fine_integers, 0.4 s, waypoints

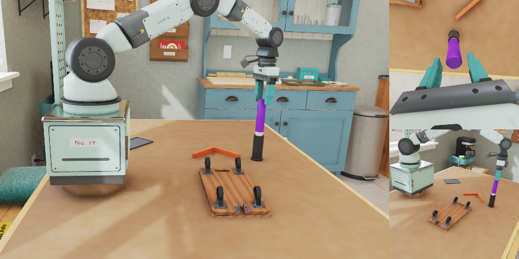R 581 206 233, 0 0 -100, -26 96 0, 54. Camera 144 -1026 453, 14 95 -26, 99 -14 4
58133,20556,23295,4193,-31089,3,5360

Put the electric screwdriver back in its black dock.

57930,20489,25908,4186,-31053,13,5360
